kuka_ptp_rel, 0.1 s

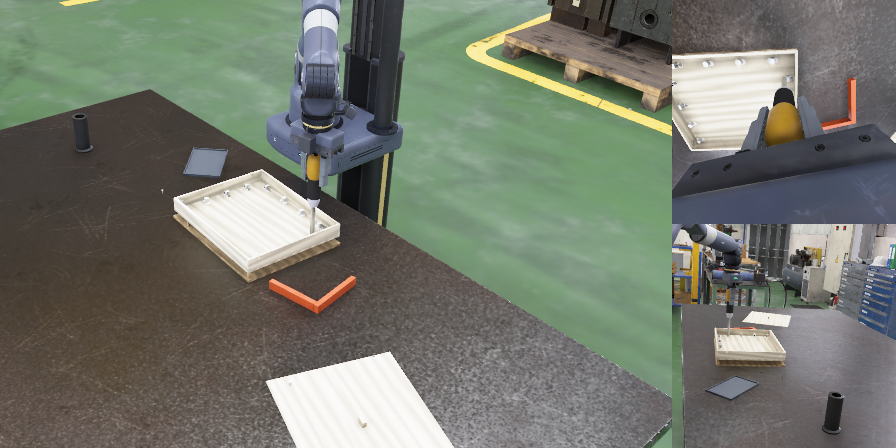R joints -48 45 57 0 78 -143, 437 415 183, 0 0 -100, -18 98 0, 36. Torso joints 430. Base. Camera 1514 1558 1062, -60 -59 -54, -73 68 5

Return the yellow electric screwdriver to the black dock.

PTP_REL {A1 0.00, A2 -0.04, A3 -0.12, A4 -0.01, A5 0.20, A6 -0.41}
GRIP(0.0)
